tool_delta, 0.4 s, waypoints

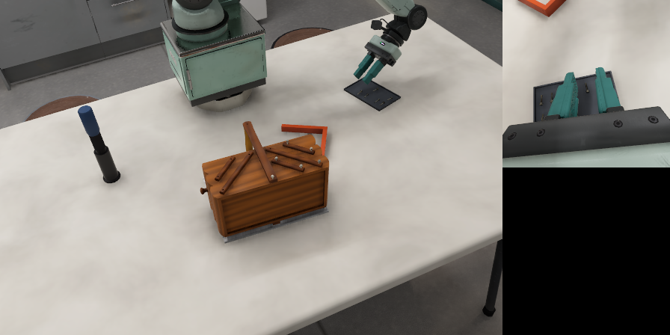R 275 863 1235, -65 61 -45, -57 0 82, 28. Camera 920, -5 70 71, 100 8 0

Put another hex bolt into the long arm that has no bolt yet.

R489506509507506495500
